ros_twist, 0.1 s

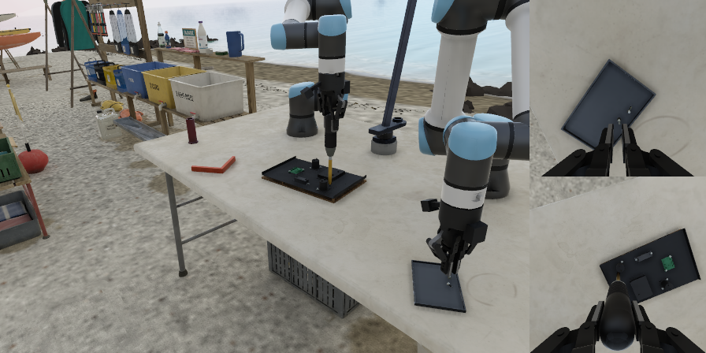R 425 109 241, 0 0 -100, -26 -97 0, 36. L 567 590 62, 0 0 -100, -95 31 0, 11. Camera 1263 898 590, -54 -73 -41, -79 61 -6

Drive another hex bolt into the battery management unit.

right_twist: {linear: {x: 0.000, y: 0.000, z: 0.000}, angular: {x: 0.00, y: 0.00, z: 0.00}}
right_gripper: {position: 0.021}
left_twist: {linear: {x: 0.000, y: 0.000, z: 0.000}, angular: {x: 0.00, y: 0.00, z: 0.00}}
left_gripper: {position: 0.011}
